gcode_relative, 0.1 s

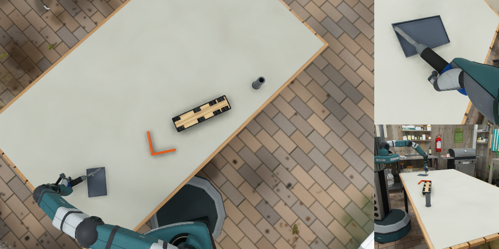R 434 543 29, 58 21 -79, -75 -25 -61, 0, tips 36 63 103, 20 35 71, 5 36 69. Base. Camera 432 -85 1386, 11 -3 -99, -22 -98 1

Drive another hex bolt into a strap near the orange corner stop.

G91 G1 X-1.4 Y3.0 Z5.2 A0.5 B-0.7 C0.2 S0.0
